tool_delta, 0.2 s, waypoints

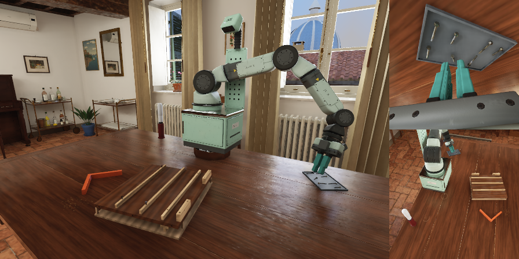R 490 365 770, -41 88 -25, 52 0 -85, 13. Camera 406, 0 24 97, 100 1 0

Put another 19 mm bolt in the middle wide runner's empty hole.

R501500502499476500500
